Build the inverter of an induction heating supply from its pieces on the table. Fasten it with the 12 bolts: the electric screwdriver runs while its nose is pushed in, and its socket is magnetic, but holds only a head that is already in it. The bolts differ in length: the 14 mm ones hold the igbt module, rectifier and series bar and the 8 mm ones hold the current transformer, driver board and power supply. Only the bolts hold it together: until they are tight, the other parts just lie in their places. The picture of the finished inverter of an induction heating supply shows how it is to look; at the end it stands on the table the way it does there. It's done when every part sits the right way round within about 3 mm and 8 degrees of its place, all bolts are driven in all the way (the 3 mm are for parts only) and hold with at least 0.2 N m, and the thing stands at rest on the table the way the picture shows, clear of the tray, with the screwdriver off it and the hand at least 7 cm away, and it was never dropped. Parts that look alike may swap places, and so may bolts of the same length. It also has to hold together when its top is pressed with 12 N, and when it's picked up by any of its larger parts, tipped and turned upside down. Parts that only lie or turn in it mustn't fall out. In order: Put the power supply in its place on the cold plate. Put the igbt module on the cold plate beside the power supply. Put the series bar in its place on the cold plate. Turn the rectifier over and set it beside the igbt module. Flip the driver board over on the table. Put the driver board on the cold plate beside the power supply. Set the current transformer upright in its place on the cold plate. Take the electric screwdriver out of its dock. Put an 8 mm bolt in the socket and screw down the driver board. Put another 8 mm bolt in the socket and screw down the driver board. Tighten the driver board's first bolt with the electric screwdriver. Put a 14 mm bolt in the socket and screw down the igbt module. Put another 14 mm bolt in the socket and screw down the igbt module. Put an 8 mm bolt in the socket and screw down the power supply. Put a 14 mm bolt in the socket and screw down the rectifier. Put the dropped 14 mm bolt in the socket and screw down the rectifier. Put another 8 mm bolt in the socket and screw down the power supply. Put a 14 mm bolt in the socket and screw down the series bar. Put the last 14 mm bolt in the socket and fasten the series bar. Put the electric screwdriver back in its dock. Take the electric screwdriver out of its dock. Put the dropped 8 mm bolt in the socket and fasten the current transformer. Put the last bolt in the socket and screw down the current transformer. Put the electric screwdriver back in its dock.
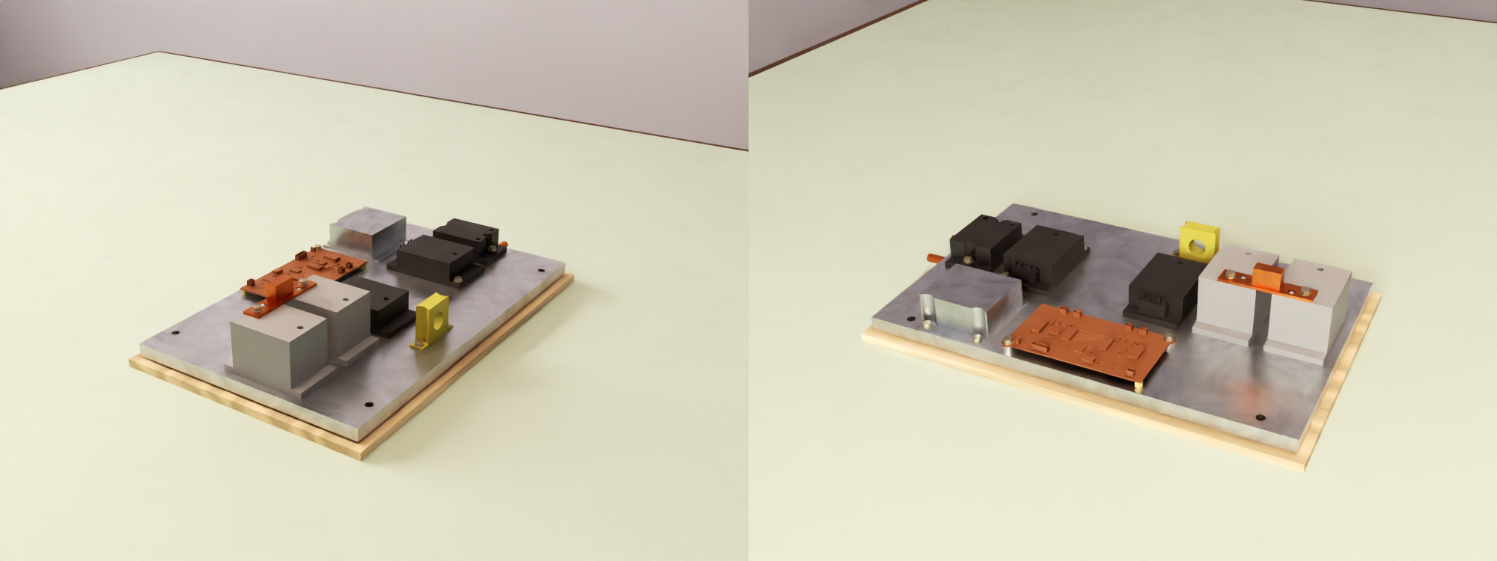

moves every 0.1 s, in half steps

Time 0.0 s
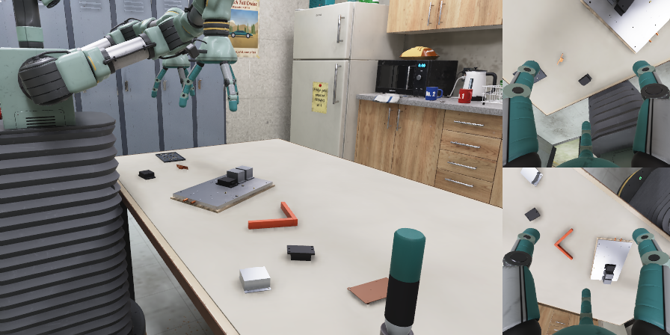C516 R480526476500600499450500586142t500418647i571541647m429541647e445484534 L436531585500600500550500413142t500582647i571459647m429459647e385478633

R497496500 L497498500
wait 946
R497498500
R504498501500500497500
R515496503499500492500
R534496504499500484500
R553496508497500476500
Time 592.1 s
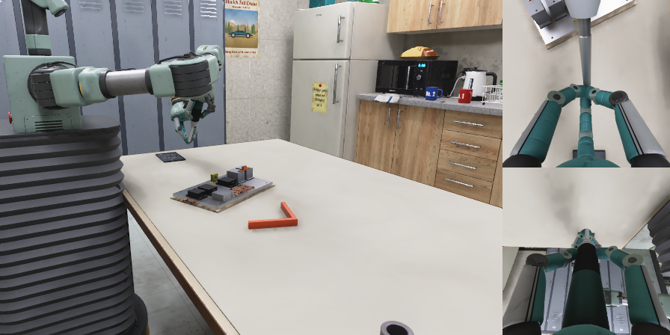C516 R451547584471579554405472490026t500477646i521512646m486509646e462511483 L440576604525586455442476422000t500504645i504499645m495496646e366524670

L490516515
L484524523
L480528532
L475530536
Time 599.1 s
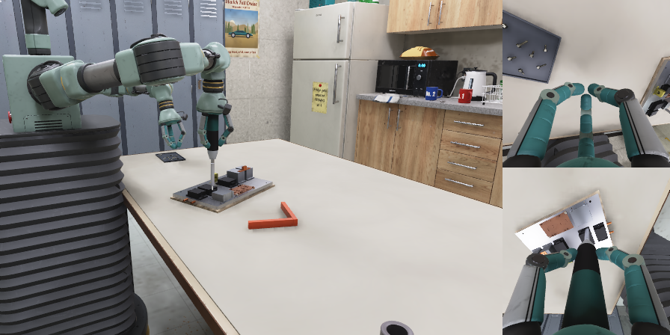C516 R472561525496600506400496497026t500477646i521512646m486509646e451503454 L422587632524594476597475498008t500512646i511494646m490494647e345530678

L479502522487406522500
L479504522488406521500
L481504523488406521500
R497496500 L482504522489406519500
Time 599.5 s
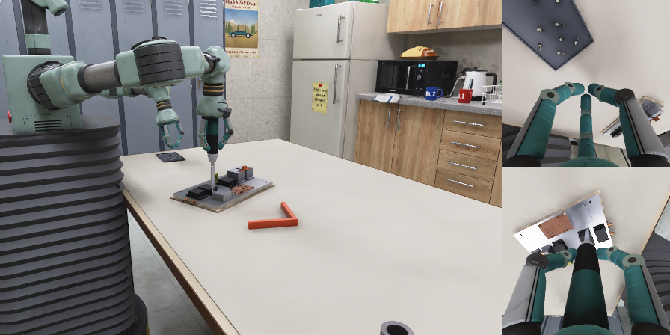C516 R472563525496600506400497497026t500477646i521512646m486509646e452504454 L419588636523596482587488548008t500512646i511494646m490494647e343532679

L482502522489406516500
L479504522489406516500
L479502522488404514500
L479504522488404514500
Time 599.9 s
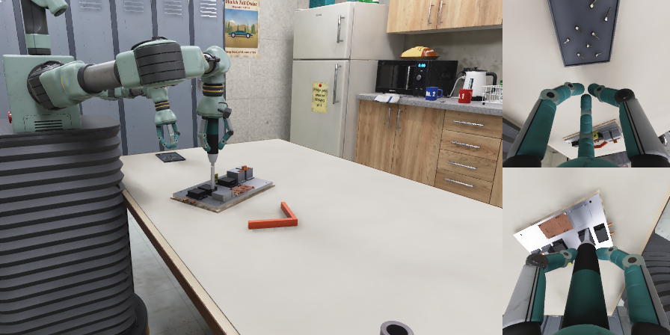C516 R472563525496600506400497497026t500477646i521512646m486509646e452504454 L417588640522597487552499585008t500512646i511494646m490494647e341534679

L481504523489404512500
L481504523490406510500
L482508522490410508500
L485510518491416506500
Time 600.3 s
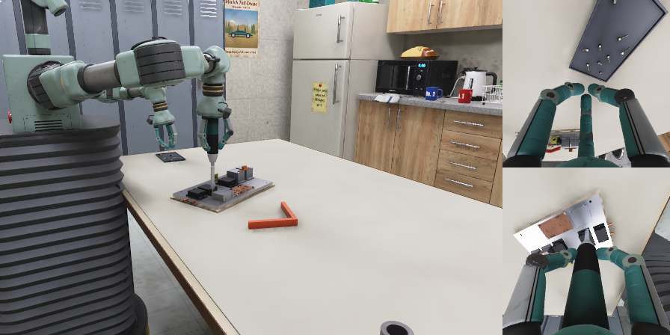C516 R472563525496600506400497497026t500477646i521512646m486509646e452504454 L414589643522597493503506600008t500512646i511494646m490494647e338537679

L489520516491428506500
L494524513494440505500
L497530508495458504500
L502530504499474502500
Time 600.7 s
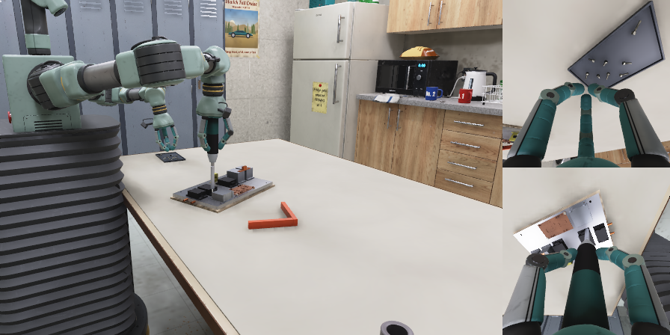C516 R471563525496600506400497497026t500477646i521512646m486509646e452504454 L413593646521598497467510594008t500512646i511494646m490494647e337541678

Ri465478471 L502526501
L502520501500494500500
hold
hold
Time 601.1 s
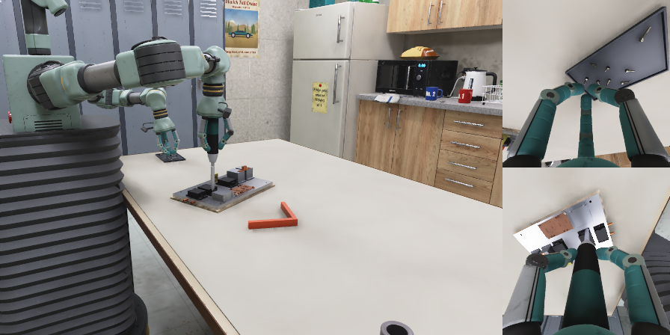C516 R472563525496600506400497497026t500477646i521512646m486509646e452504454 L413597646520598498462510592008t500512646i511494646m490494647e338543678

L498500499
hold
hold
hold
hold
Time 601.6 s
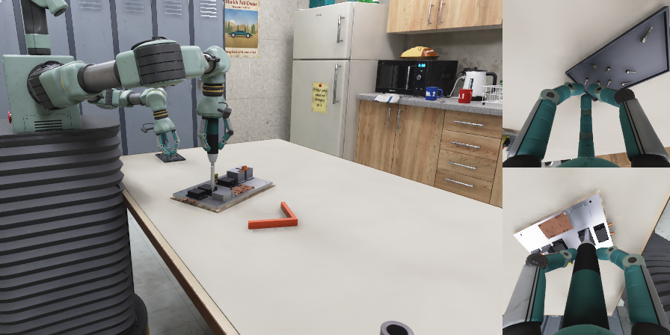C516 R472563525496600506400497497026t500477646i521512646m486509646e452504454 L413598646520598498462510592008t500512646i511494646m490494647e338543678

hold
hold
hold
hold
hold
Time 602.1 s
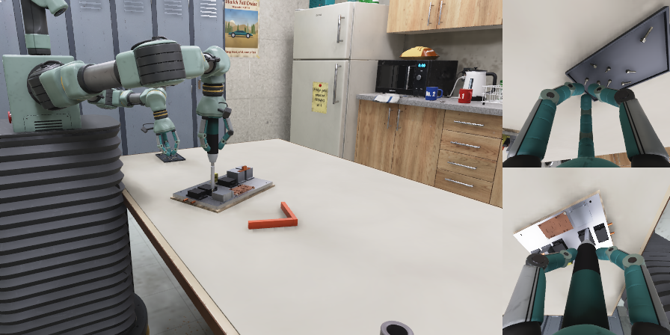C516 R472563525496600506400497497026t500477646i521512646m486509646e452504454 L413598646520598498462510592008t500512646i511494646m490494647e338543678

hold
hold
hold
hold
hold
Ri465477472
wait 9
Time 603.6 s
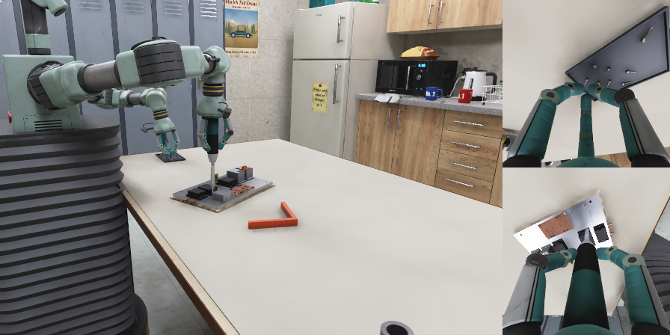C516 R472563525496600506400497497026t500477646i521512646m486509646e452504454 L413598646520598498462510592008t500512646i511494646m490494647e338543678

hold
hold
hold
hold
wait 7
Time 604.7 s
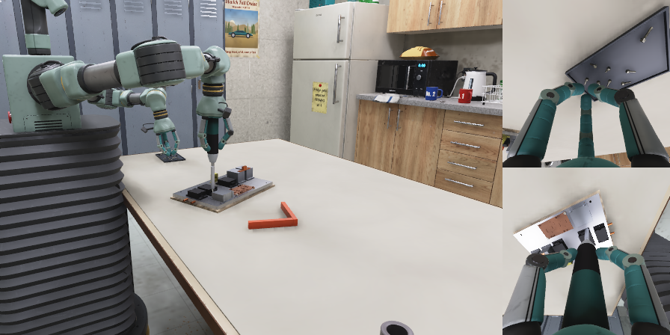C516 R472563525496600506400497497026t500477646i521512646m486509646e452504454 L413598646520598498462510592008t500512646i511494646m490494647e338543678

hold
hold
hold
hold
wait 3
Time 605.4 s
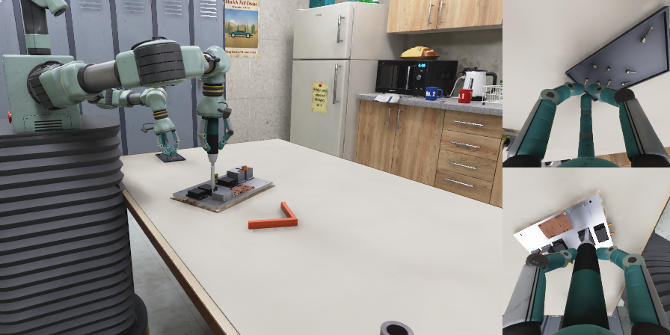C516 R472563525496600506400497497026t500477646i521512646m486509646e452504454 L413598646520598498462510592008t500512646i511494646m490494647e338543678

hold
hold
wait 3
R494496501 L498496503500492500500
R492498501 L498494510496484502500
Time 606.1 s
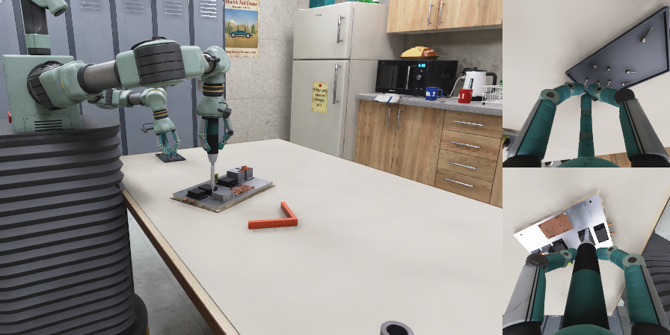C516 R472563525496600506400497497026t500477646i521512646m486509646e452504454 L413598646520598498462510592008t500512646i511494646m490494647e338543678

R489500502 L497492518495468504500
L494488525493454507500
R493500500 L494486533490436510500
R496500499 L494484540489422512500
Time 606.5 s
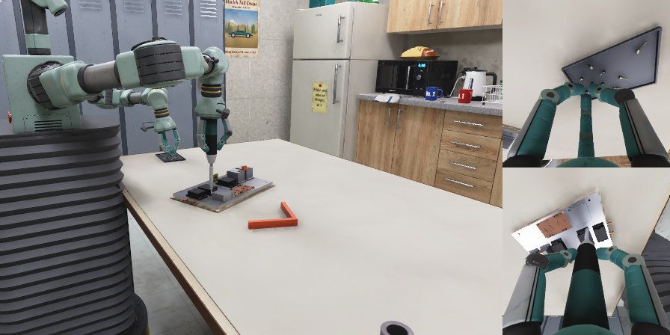C516 R470564525496600506400497497026t500477646i521512646m486509646e452504454 L413596650517598498442512580008t500512646i511494646m490494647e338543678

R497500500 L495482545490412515500
R497500500 L493480549490406515500
R497500500 L494478550491404516500
R497500500 L494480550492404514500
